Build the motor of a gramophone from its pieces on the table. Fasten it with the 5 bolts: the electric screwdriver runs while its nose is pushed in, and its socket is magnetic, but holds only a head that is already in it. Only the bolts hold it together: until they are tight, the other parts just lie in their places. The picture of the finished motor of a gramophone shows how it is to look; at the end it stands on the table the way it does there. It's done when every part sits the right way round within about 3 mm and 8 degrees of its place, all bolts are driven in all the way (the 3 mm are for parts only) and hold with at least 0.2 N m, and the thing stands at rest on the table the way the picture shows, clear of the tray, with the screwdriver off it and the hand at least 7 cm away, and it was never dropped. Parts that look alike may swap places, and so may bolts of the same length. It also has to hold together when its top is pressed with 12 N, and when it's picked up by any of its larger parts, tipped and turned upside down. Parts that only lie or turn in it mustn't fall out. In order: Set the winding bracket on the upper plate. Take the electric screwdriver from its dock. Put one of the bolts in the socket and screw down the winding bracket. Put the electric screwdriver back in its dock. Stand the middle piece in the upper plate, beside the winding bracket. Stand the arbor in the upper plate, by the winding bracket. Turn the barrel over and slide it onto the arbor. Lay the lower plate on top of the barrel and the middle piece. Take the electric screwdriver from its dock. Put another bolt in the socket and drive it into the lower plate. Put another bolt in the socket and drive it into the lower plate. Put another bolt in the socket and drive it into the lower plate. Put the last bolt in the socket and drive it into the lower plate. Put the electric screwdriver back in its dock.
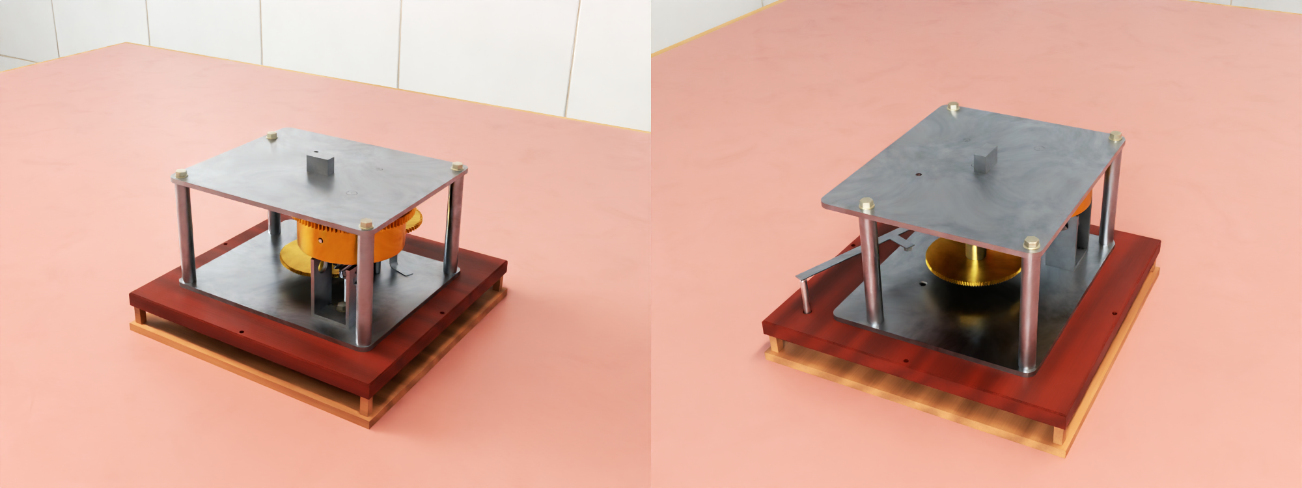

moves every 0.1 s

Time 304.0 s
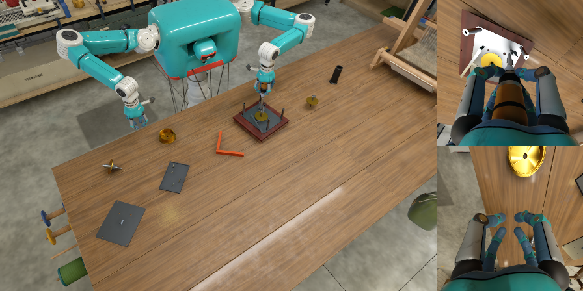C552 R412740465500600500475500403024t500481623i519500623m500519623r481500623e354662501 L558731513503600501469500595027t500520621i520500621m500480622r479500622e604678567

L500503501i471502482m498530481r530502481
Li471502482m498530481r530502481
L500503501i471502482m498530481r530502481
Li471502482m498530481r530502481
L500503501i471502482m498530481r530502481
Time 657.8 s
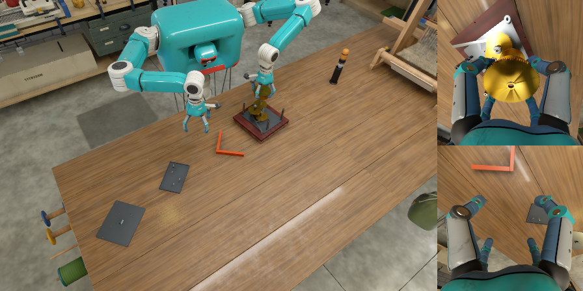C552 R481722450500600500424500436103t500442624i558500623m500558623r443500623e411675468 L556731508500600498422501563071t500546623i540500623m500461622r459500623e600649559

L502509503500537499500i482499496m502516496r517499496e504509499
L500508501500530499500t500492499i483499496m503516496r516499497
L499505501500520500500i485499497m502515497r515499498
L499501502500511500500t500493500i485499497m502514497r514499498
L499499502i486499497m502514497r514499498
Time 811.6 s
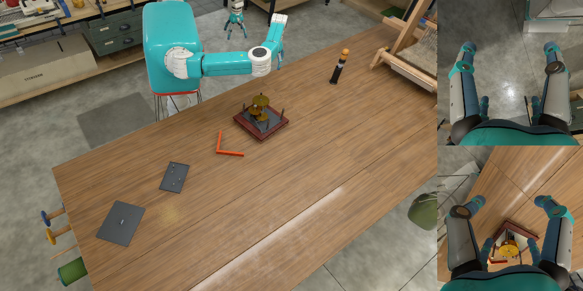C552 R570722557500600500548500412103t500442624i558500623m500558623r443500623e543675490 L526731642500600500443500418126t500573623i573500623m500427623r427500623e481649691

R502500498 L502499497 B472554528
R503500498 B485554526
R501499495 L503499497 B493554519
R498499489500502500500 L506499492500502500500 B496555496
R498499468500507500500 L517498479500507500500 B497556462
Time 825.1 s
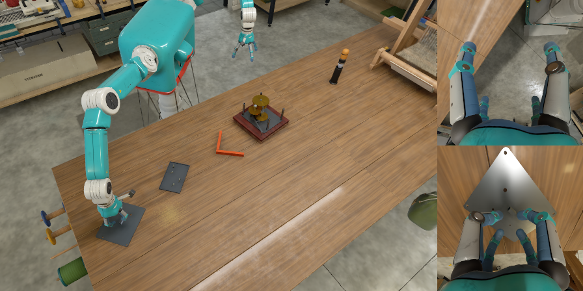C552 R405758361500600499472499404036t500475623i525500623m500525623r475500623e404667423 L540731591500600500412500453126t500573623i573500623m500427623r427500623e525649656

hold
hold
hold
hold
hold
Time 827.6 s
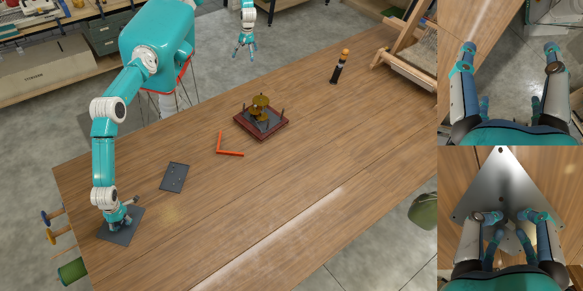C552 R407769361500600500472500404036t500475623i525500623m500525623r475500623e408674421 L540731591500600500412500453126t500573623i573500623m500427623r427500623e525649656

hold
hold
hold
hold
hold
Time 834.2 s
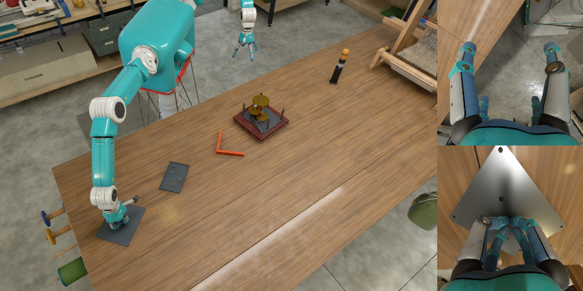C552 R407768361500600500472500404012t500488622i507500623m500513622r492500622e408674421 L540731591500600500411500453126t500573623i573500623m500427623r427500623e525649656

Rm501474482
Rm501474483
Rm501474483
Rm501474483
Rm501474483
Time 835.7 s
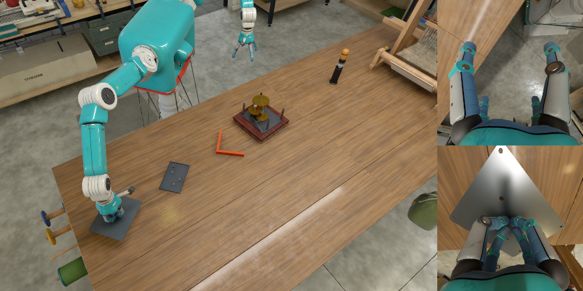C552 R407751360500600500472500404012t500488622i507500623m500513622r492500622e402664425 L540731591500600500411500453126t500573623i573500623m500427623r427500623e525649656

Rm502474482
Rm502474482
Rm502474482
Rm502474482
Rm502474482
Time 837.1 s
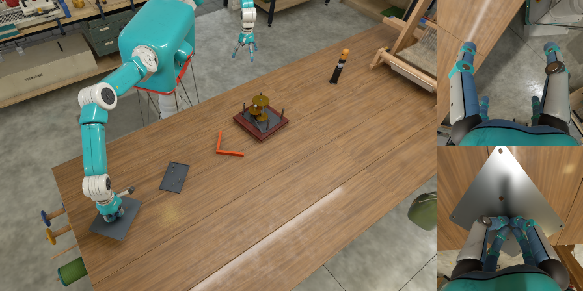C552 R407751360500600500472500404012t500488622i507500623m500513622r492500622e402664425 L540731591500600500412500453126t500573623i573500623m500427623r427500623e525649656

Rm502474482
Rm502474482
Rm502474482
Rm502474482
Rm502474482
Rm502474482
Rm502474482
Rm502474482
Rm502474482
Rm502474482
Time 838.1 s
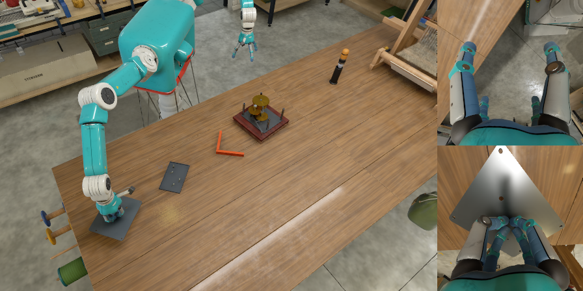C552 R407751360500600500472500404012t500488622i507500623m500513622r492500622e402664425 L540731591500600500412500453126t500573623i573500623m500427623r427500623e525649656

Rm503474482
Rm503474482
Rm503474482
Rm503474482
Rm503474482
Ri471500477m503474482
Rm503474482
Rm503474482
Rm503474482
Rm503474482
Rm503474482
Rm503474482
Rm503474482
Rm503474482
Rm503474482
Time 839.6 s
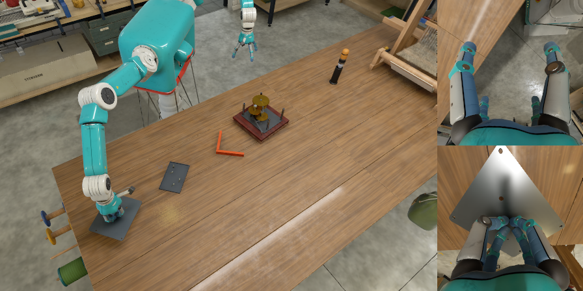C552 R407751360500600500472500404012t500488622i507500623m500513622r492500622e402664425 L540731591500600500412500453126t500573623i573500623m500427623r427500623e525649656

Rm503474482r526500479
Rm503474482
Rm503474482
Rm503474482
Rm503474482
Rm503474482
Rm503474482
Rm503474482
Rm503474482
Rm503474482
Rt501517490m503474482
Rt501517490m503474482
Rt501517490m503474482
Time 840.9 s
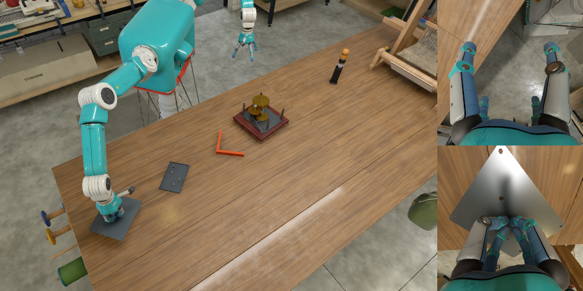C552 R407751360500600500472500404012t500488622i507500623m500513622r492500622e402664425 L540731591500600500412500453126t500573623i573500623m500427623r427500623e525649656

Rt501517489m503474482
Rt501517489m503474482
Rt501517489m503474482r526500480
Rt501517490m503474483
Rt501517490m503474483
Rt501517490m503474483
Rt501517489m503474482
Rt501517489m503474482
Rt501517489m504474482
Rt501517490m504474483
Rt501517490m504474483
Rt501517490m504474483
R500496501t501517489m504474482
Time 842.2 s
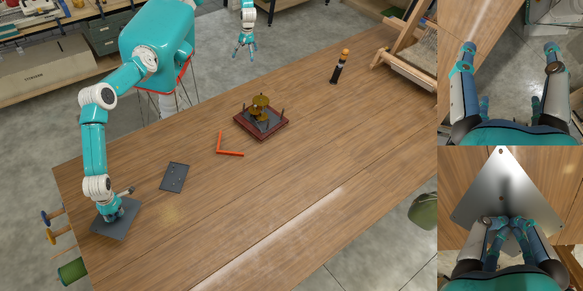C552 R407751360500600500472500404012t500488622i507500623m500513622r492500622e402664425 L540731591500600500412500453126t500573623i573500623m500427623r427500623e525649656

R506495507500499500500t501517489m504474482
R514493514500497500500t501517489m504474483
R524491524500495500500t501517489m504474483
R531489531500494500500t501517489m504474482
R535488536501493499500t501517489m504474482
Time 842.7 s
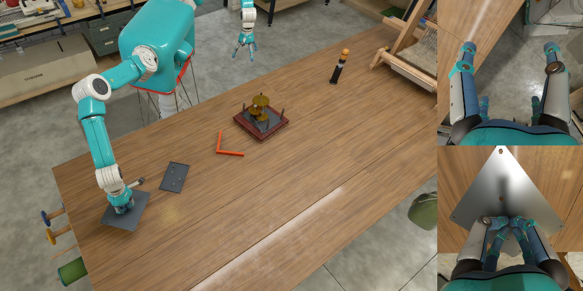C552 R417749370500600500479500402012t500488622i507500623m500513622r492500622e397658429 L540731591500600500412500453126t500573623i573500623m500427623r427500623e525649656

R537489539501493499500t501517489m504474482
R538488539500493500500t501517489m504474482e491492508
R539487537500493500500t501517489m504474482
R539486536501493499500t501517489m504474482
R539487536501493499500t501517489i471500476m504474482
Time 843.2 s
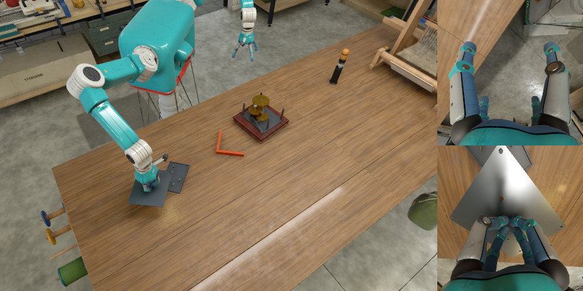C552 R439744390500600500493500400012t500488622i507500623m500513622r492500622e393653432 L540731591500600500412500453126t500573623i573500623m500427623r427500623e525649656

R540488535500493500500t501517489m504474482
R540489535500493500500t501517489m504474482
R539490535501493499500t501517489m504474482
R538490536501492499500t501517489m504474482
R539489536500492500500t501517489m504474482
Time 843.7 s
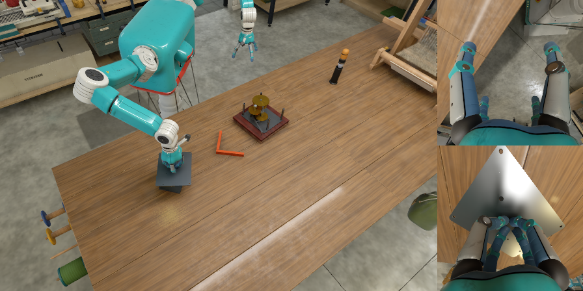C552 R461740409501600501507500400012t500488622i507500623m500513622r492500622e398655429 L540731591500600500412500453126t500573623i573500623m500427623r427500623e525649656

R539489536500493500500t501517489m504474482
R538488536501493499500t501517489m504474482
R537486535501493499500t501517489m504474482
R537487536501493499500t501517489m504474482r525500480
R539488538500493499500t501517489m504474482
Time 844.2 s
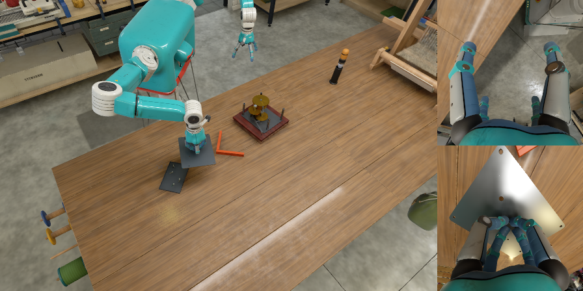C552 R480736427501600501519501402012t500488622i507500623m500513622r492500622e412664423 L540731591500600500412500453126t500573623i573500623m500427623r427500623e525649656

R539488538500493500500t501517489m504474482e542517493
R537488537500492500500t501517489m504474482
R536489537500492499500t501517489m504474482
R536491536500493499500t501517489m504474482
R538492536500493499500t501517489m504474482
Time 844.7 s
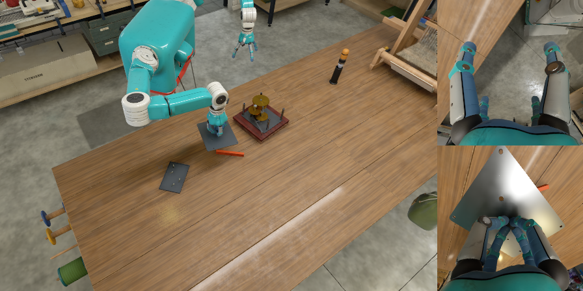C552 R504731449501600501534501406012t500488622i507500623m500513622r492500622e436673421 L540731591500600500411500453126t500573623i573500623m500427623r427500623e525649656

R539493537500493499500t501517489m504474482
R538493538501493500500t501517489m504474482e549508516
R537492537501493500500t501517489m504474482
R538494536500493499500t501517489m504474483
R539497537500493499500t501517489m504474483r525500481
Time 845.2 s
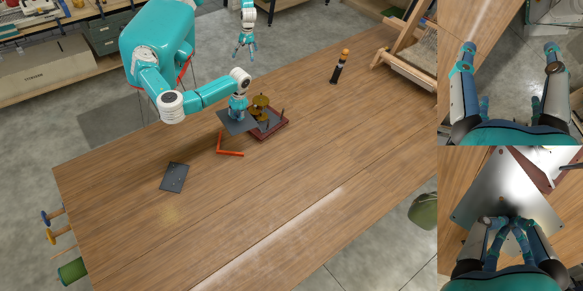C552 R524729467501600502545501411012t500488622i507500623m500513622r492500622e464678430 L540731591500600500412500453126t500573623i573500623m500427623r427500623e525649656

R540498538500492499500t501517489m504474483
R539496538500492499500t501517489m504474483
R538494537500493499500t501517489m504474482
R537494535500493499500t501517489i470500476m504474483
R535496534500493499500t501517489m504474482
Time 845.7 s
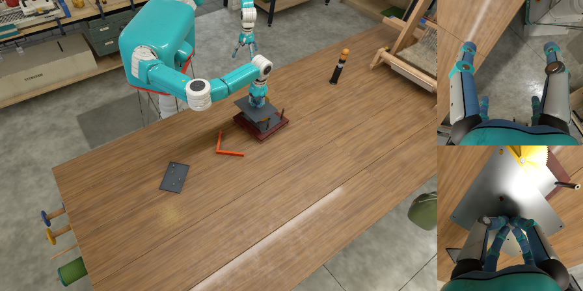C552 R549729489502600502559501419012t500488622i507500623m500513622r492500622e486681450 L540731591500600500412500453126t500573623i573500623m500427623r427500623e525649656

R531498532500493499500t501517489m504474483
R519505522500495499500t501517489i471500476m504474482
R508511510500497499500t501517489m504474483
R501508501500498499500t501517489m504474482
Rt501517489m504474482
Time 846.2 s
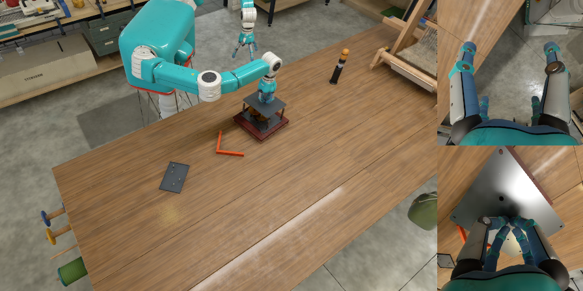C552 R559734499502600502565500424012t500488622i507500623m500513622r492500622e494683463 L540731591500600500412500453126t500573623i573500623m500427623r427500623e525649656

Rt501517489m504474482
R499496501t501517489i470500476m504474483
Rt501517489m504474482
Rt501517489m504474482
Rt501517489i471500476m504474482
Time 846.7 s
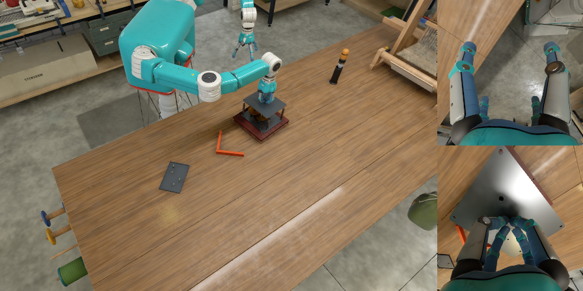C552 R559734499502600502565500424012t500488622i507500623m500513622r492500622e494683463 L540731591500600500412500453126t500573623i573500623m500427623r427500623e525649656

Rt501517489m504474482
Rt501517489m504474482
Rt501517489m504474482
Rt501517489m504474482
Rt501517489m504474482
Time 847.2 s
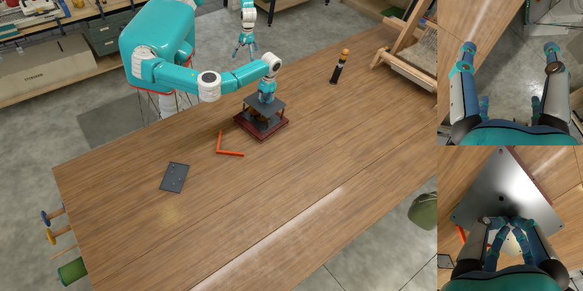C552 R559734499502600502565500424012t500488622i507500623m500513622r492500622e494683463 L540731591500600500412500453126t500573623i573500623m500427623r427500623e525649656

Rt501517489m504474482
Rt501517489m504474482
Rt501517489m504474482
Rt501517489m504474482
Rt501517489m504474482
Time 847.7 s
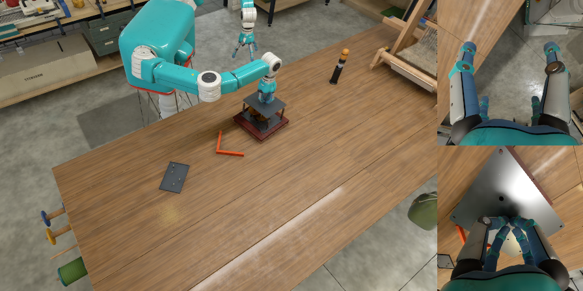C552 R559734499502600502565500424012t500488622i507500623m500513622r492500622e494683463 L540731591500600500412500453126t500573623i573500623m500427623r427500623e525649656

Rt501517489m504474482
Rt501517489m504474482
Rt501517489m504474482
Rt501517489m505474482
Rt501517489m505474482
Rt501517489m505474482
Rt501517489m505474482
Rt501517489m505474483
Rt501517489m505474483
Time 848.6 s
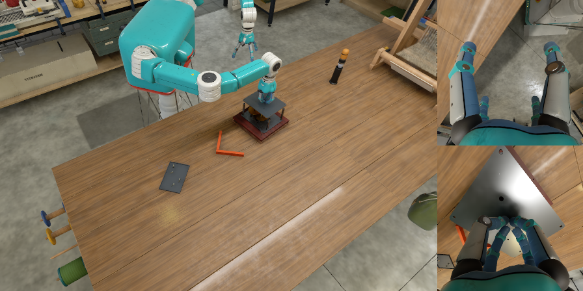C552 R559734499502600502565500424012t500488622i507500623m500513622r492500622e494683463 L540731591500600500412500453126t500573623i573500623m500427623r427500623e525649656

Rt501517489m505474483
Rt501517489m505474483
Rt501517489m505474483r524500482
Rt501517489m505474483
Rt501517489m505474483
Rt501517489i470500476m505474483
Rt501517489m505474483
Rt501517489m505474483
Rt501517489m505474483
Rt501517489m505474483
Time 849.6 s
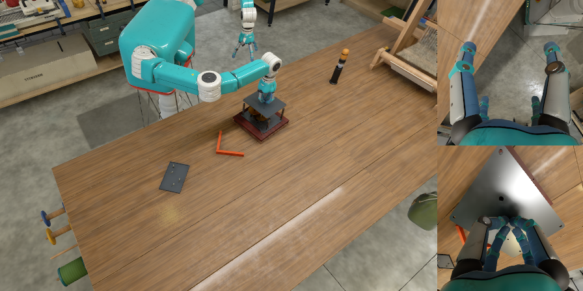C552 R559734499502600502565500424012t500488622i507500623m500513623r492500622e494683463 L540731591500600500412500453126t500573623i573500623m500427623r427500623e525649656

Rt501517489m505474483
Rt501517489m505474483
Rt501517489m505474483
Rt501517489m505474483
Rt501517489i471500476m505474482
Rt501517489m505474482
Rt501517489m505474482
Rt501517489m505474482
Rt501517489m505474482
Rt501517489m505474482
Rt501517489m505474482
Rt501517489m505474482
Rt501517489m505474482
Rt501517489m505474482
Rt501517489m505474482
Rt501517489m505474482
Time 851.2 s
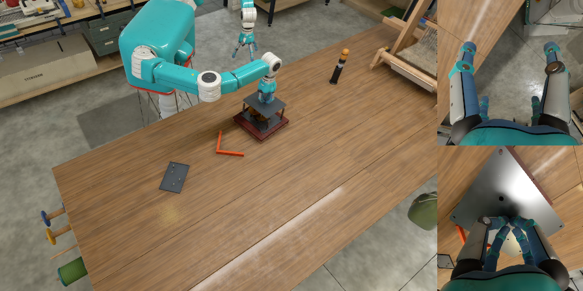C552 R559734499502600502565500424012t500488622i507500623m500513622r492500622e494683463 L540731591500600500412500453126t500573623i573500623m500427623r427500623e525649656

Rt501517489m505474482
Rt501517489m505474482
Rt501517489m505474482
Rt501517489m505474482
Rt501517489m505474482
Rt501517489m505474482
Rt501517489m505474482
Rt501517489m505474482
Rt501518489m505474482
Rt501518489m505474482
Rt501517488m505474482
Rt501517488m505474482
Rt501518488m505474482
Rt501517489m505474482
Rt501517489m505474482
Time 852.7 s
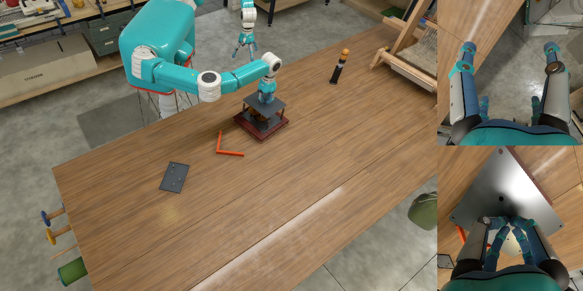C552 R559734499502600502565500424012t500488622i507500623m500513622r492500622e494683463 L540731591500600500412500453126t500573623i573500623m500427623r427500623e525649656

Rt501517489m505474482
Rt501517489m505474482
Rt501517489m505474482
Rt501517489m505474482
Rt501517489m505474482
Rt501517489m505474482
Rt501517489m505474482
Rt501517489m505474482
Rt501517489m505474482
Rt501517489m505474482
Rt501517489m505474482
Rt501517489m505474482
Rt501517489m505474482
Rt501517489m505474482
Rt501517489m505474482
Rt501517489m505474482
Rt501517489m505474482
Rt501517489m505474482
Rt501517489m505474482
Rt501517489m505474482
Rt501517489m505474482
Rt501517490m505474482
Rt501517490m505474482
Rt501517490m505474482
Rt501517489m505474482
Rt501517489m505474482
Rt501517489m505474482r523500483
Rt501517489m505474482
Rt501517489i470500476m505474482
Rt501517489m505474482
Rt501517489m505474482
Rt501517489i471500476m505474482
Rt501517489m505474482
Rt501517489m505474482
Rt501517489m505474482
R498497500t501517489m505474482
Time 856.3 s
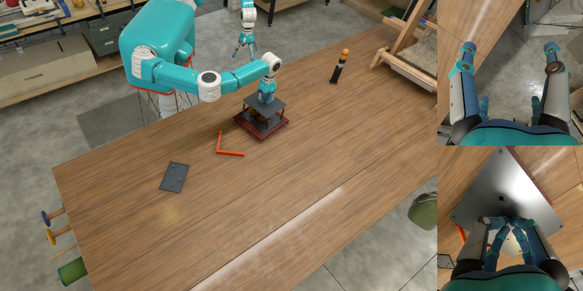C552 R559734499502600502565500424012t500488622i507500623m500513622r492500622e494683463 L540731591500600500412500453126t500573623i573500623m500427623r427500623e525649656

R498502500501500500500t501517489m505474482
R498507499502500500500t501517489m505474482
R499508500502500500500t501517489m505474482
R500505500t501517489m505474482
Rt501517489m505474482
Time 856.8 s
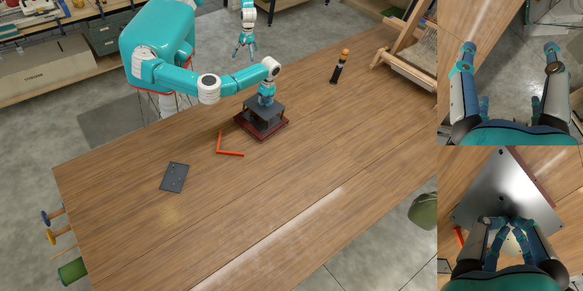C552 R559738498502600505565502424012t500488622i507500623m500513622r492500622e494686462 L540731591500600500412500453126t500573623i573500623m500427623r427500623e525649656

Rt501517489m505474482
Rt501517489m505474482
Rt501517489m505474482
Rt501517489m505474482
Rt501517489m506474482
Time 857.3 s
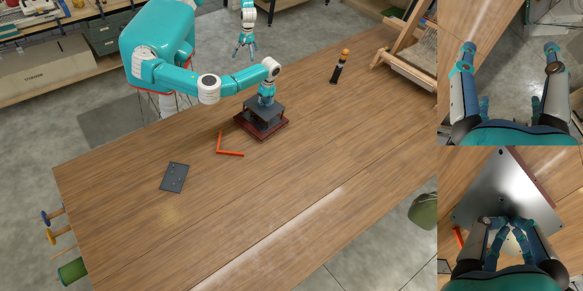C552 R559739498502600505565502424012t500488622i507500623m500513622r492500622e494686462 L540731591500600500412500453126t500573623i573500623m500427623r427500623e525649656

Rt501517489m506474482
Rt501517489m506474482
Rt501517489m506474482
Rt501517489m506474482
Rt501517489m506474482
Rt501517489m506474482
Rt501517489m506474482
Rt501517489m506474482
Rt502517489m506474482
Rt502517489m506474482
Rt502517489m506474482
Rt502517489m506474482
Rt502517489m506474482
Rt502517489m506474482
Rt502517489m506474482
Rt502517489m506474482
Rt502517489m506474482
Rt502517489m506474482
Rt502517489m506474482
Rt502517489m506474482
Rt502517489m506474482
Rt502517489m506474482
Rt502517489m506474482
Rt502517489m506474482r523499483
Rt502517489m506474482r523499483
Rt502517489m506474482r523499483
Rt502517489m506474482r523499483
Rt502517489m506474482r523499483
Rt502517489m506474482r523499483
Rt502517489m506474482r523499483
Rt502517489m506474482r523499483
Rt502517489m506474482r523499483
Rt502517489m506474482r523499483
Rt502517489m506474482r523499483
Rt502517489m506474482r523499483
Rt502517489m506474482r523499483
Rt502517489m506474482r523499483
Rt502517489m506474482r523499483
Rt502517489m506474482r523499483
Rt502517489i471499476m506474482r523499483
Rt502517489i471499476m506474482r523499483
Rt502517489i471499476m506474482r523499483
Rt502517489i471499476m506474482r523499483
Rt502517489i471499476m506474482r523499483
Rt502517489i471499476m506474482r523499483
Rt502517489i471499476m506474482r523499483
Rt502517489i471499476m506474482r523499483
Rt502517489i471499476m506474482r523499483
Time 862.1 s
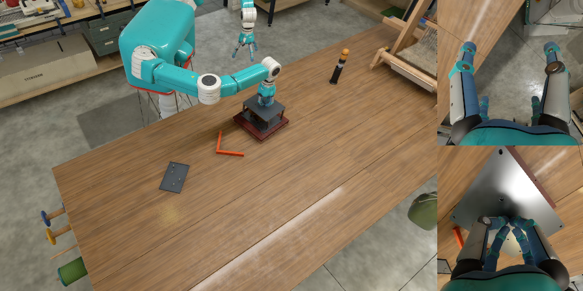C552 R559739498502600505565502424012t500488622i507500623m500513622r492500622e494686462 L540731591500600500412500453126t500573623i573500623m500427623r427500623e525649656

Rt502517489i471499476m506474482r523499483
Rt502517489m506474482r523499483
Rt502517489m506474482r523499483
Rt502517489m506474482r523499483
Rt502517489m506474482r523499483
Rt502517489m506474482r523499483
Rt502517489m506474482r523499483
Rt502517489m506474482r523499483
Rt502517489m506474482r523499483
Rt502517489m506474482r523499483
Rt502517489m506474482r523499483
Rt502517489m506474482r523499483
Rt502517489m506474482r523499483
Rt502517489m506474482r523499483
Rt502517489i471499477m506474482r523499483
Rt502517489i471499477m506474482r523499483
Rt502517489i471499476m506474482r523499483
Rt502517489i471499476m506474482r523499483
Rt502517489i471499476m506474482r523499483
Rt502517489i471499477m506474482r523499483
Rt502517489i471499477m506474482r523499483
Rt502517489i471499476m506474482r523499483
Rt502517489i471499476m506474482r523499483
Rt502517489m506474482r523499483
Rt502517489i471499477m506474482r523499483
Rt502517489i471499477m506474482r523499483
Rt502517489i471499477m506474482r523499483
Rt502517489i471499476m506474482r523499483
Rt502517489i471499476m506474482r523499483
Rt502517489i471499477m506474482r523499483
Rt502517489i471499477m506474482r523499483
Rt502517489i471499477m506474482r523499483
Rt502517489i471499476m506474482r523499483
Rt502517489i471499476m506474482r523499483
Rt502517489i471499477m506474482r523499483
Rt502517489i471499477m506474482r523499483
Rt502517489i471499477m506474482r523499483
Rt502517489i471499476m506474482r523499483
Rt502517489i471499476m506474482r523499483
Rt502518489i471499477m506474482r523499483
Rt502518489i471499477m506474482r523499483
Rt502517489i471499477m506474482r523499483
Rt502517489i471499477m506474482r523499483
Rt502517489i471499477m506474482r523499483
Rt502518489i471499476m506474482r523499483
Rt502518489i471499476m506474482r523499483
Rt502517489i471499477m506474482r523499483
Rt502517489i471499477m506474482r523499483
Rt502517489i471499477m506474482r523499483
Rt502518489i471499477m506474482r523499483
Rt502518489i471499477m506474482r523499483
Rt502518489i471499477m506474482r523499483
Rt502517489i471499477m506474482r523499483
R499497501t502518489i471499477m506474482r523499483
R499498500t502518489i471499477m506474482r523499483
Rt502518489i471499477m506474482r523499483
R498497499t502518489i471499477m506474482r523499483
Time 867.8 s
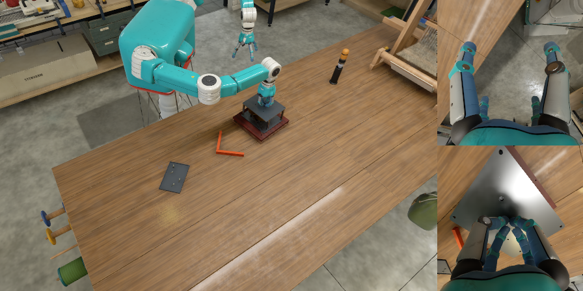C552 R559739498502600505565502424012t500488622i507500623m500513622r492500622e494686462 L540731591500600500412500453126t500573623i573500623m500427623r427500623e525649656

R498497499t502518489i471499477m506474482r523499483
R499497500t502518489i471499477m506474482r523499483
Rt502518489i471499477m506474482r523499483
Rt502518488i471499476m506474482r523499483
Rt502518488i471499476m506474482r523499483
Rt502518489i471499477m506474482r523499483
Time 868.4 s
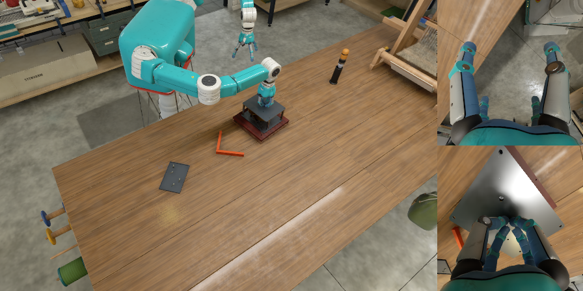C552 R559739498502600505565502424012t500488622i507500623m500513622r492500622e493686462 L540731591500600500412500453126t500573623i573500623m500427623r427500623e525649656

Rt502518489i471499477m506474482r523499483
Rt502517489i471499477m506474482r523499483
Rt502518489i471499477m506474482r523499483
Rt502518488i471499476m506474482r523499483
Rt502518488i471499476m506474482r523499483
Rt502518489i471499477m506474482r523499483
Rt502518489i471499477m506474482r523499483
Rt502517489i471499477m506474482r523499483
Rt502518489i471499477m506474482r523499483
Rt502518488m506474482r523499483
Rt502518488m506474482r523499483
Rt502518489i471499477m506474482
Rt502518489i471499477m506474482r523499483
Rt502518489i471499477m506474482
Rt502518489i471499477m506474482
Rt502518489i471499477m506474482
Rt502518489i471499477m506474482
Rt502518489i471499477m506474482
Rt502518489i471499477m506474482
Rt502518489i471499477m506474482
Rt502518489i471499477m506474482
Rt502518489i471499477m506474482r523499484
Rt502518489i471499477m506474482r523499484
Rt502518489i471499477m506474482
Rt502518488m506474482r523499483
Rt502518488i471499476m506474482r523499483
Rt502518488m506474482r523499483
Rt502518489i471499477m506474482
Rt502518489i471499477m506474482
Rt502518489i471499477m506474482
Rt502518489i471499477m506474482
Rt502518489i471499477m506474482
Rt502518488i471499477m506474482r523499483
Rt502518488i471499477m506474482r523499483
Rt502518488i471499477m506474482r523499483
Rt502518489i471499477m506474482
Rt502518489i471499477m506474482
Rt502518489i471499477m506474482
Rt502518488i471499477m506474482r523499483
Rt502518488i471499477m506474482r523499483
Rt502518488i471499477m506474482r523499483
Rt502518488i471499477m506474482r523499483
Rt502518489i471499477m506474482
Rt502518489i471499477m506474482
Rt502518489i471499477m506474482
Rt502518488i471499477m506474482r523499483
Rt502518488i471499477m506474482r523499483
Rt502518488i471499477m506474482r523499483
Rt502518488i471499477m506474482r523499483
Rt502518488i471499477m506474482r523499483
Rt502518488i471499477m506474482r523499483
R499496501t502518488i471499477m506474482r523499483
R499495501t502518488i471499477m506474482r523499483
R499495501501500499500t502518489i471499477m506474482
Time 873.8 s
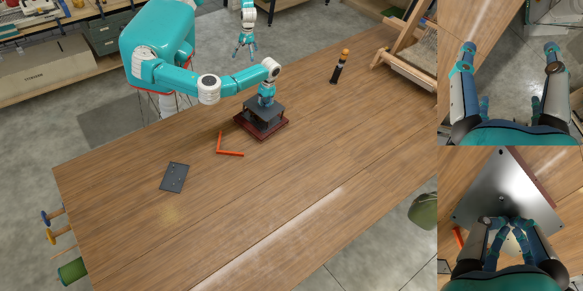C552 R559739498502600505565502424012t500488622i507500623m500513622r492500622e494686462 L540731591500600500412500453126t500573623i573500623m500427623r427500623e525649656

Rt502518488i471499477m506474482r523499483
R499496500t502518488i471499477m506474482r523499483
Rt502518488i471499477m506474482r523499483
Rt502518489i471499477m506474482
Rt502518488i471499477m506474482r523499483
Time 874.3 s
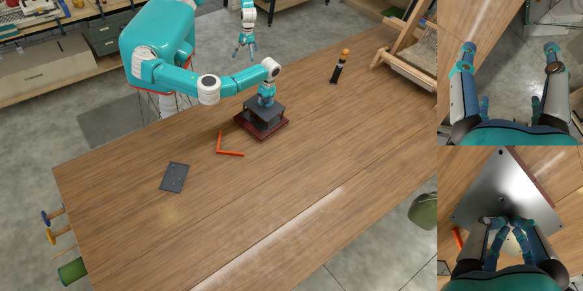C552 R559739498503600505565502424012t500488622i507500623m500513622r492500622e493686461 L540731591500600500412500453126t500573623i573500623m500427623r427500623e525649656

Rt502518489i471499477m506474482
Rt502518488i471499477m506474482r523499483
Rt502518488i471499477m506474482r523499483
Rt502518488i471499477m506474482r523499483
Rt502518488i471499477m506474482r523499483
Rt502518488i471499477m506474482r523499483
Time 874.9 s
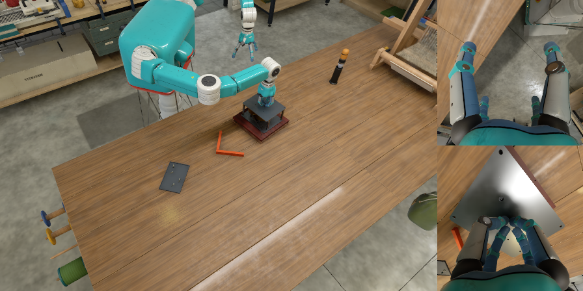C552 R559739498503600505565502424012t500488622i507500623m500513622r492500622e493686461 L540731591500600500412500453126t500573623i573500623m500427623r427500623e525649656

Rt502518488i471499477m506474482r523499483
Rt502518488m506474482r523499483
Rt502518488m506474482r523499483
Rt502518488m506474482r523499483
Rt502518488m506474482r523499483
R498496501t502518488m506474482r523499483
Rt502518488m506474482r523499483
R499497500t502518488m507474482r523499483
Rt502518488m507474482
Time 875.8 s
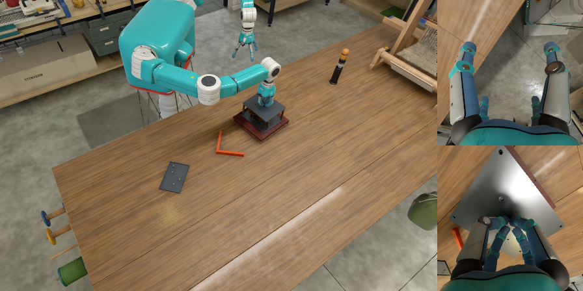C552 R559739498503600505565502424012t500488622i507500623m500513622r492500622e493686461 L540731591500600500412500453126t500573623i573500623m500427623r427500623e525649656

R499497501t502518488m507474482
Rt502518488m507474482
Rt502518488m507474482
R499497500t502518488m507474482
Rt502518488m507474482
Rt502518488m507474481
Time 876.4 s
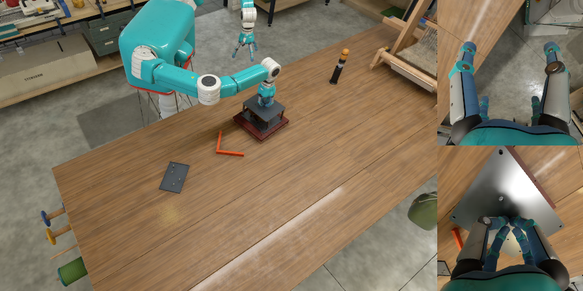C552 R559739498503600505565502424011t500488622i507500623m500513622r492500622e493686461 L540731591500600500412500453126t500573623i573500623m500427623r427500623e525649656

Rt502518488m507474481
R498497500t502518488m507474482
Rt502518488m507474482
Rt502518488m507474482
Rt502518488m507474482
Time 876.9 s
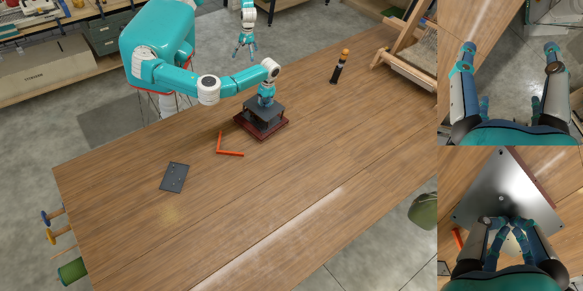C552 R559739498503600505565502424011t500488622i507500623m500513622r492500622e493686461 L540731591500600500412500453126t500573623i573500623m500427623r427500623e525649656

Rt502518488m507474482
Rt502518488m507474482
Rt502518488m507474482
Rt502518488m507474482
Rt502518488m507474482
Rt502518488m507474482
Rt502518488m507474482
Rt502518488m507474482
Rt502518488m507474482
Rt502518488m507474482
Rt502518488m507474482
Rt502518488m507474482
Rt502518488m507474482
Rt502518488m507474482
Rt502518488m507474482
Rt502518488m507474482
Rt502518488m507474482
Rt502518488m507474482
Rt502518488m507474482
Rt502518488m507474482
Rt502518488m507474482
Rt502518488m507474482
Rt502518488m507474482
Rt502518488m507474482
Rt502518488m507474482
Rt502518488m507474482
Rt502518488m507474482
Rt502518488m507474482
Rt502518488m507474482
Rt502518488m507474482
Rt502518488m507474482
Rt502518488m507474482
Rt502518488m507474482
Rt502518488m507474482
Rt502518488m507474482
Rt502518488m507474482
Rt502518488m507475482
Rt502518488m507475482
Rt502518488m507475482
Rt502518488m507474482
Rt502518488m507474482
R499497500t502518488m507475482
Rt502518488m507475482
R499497501t502518488m507475482
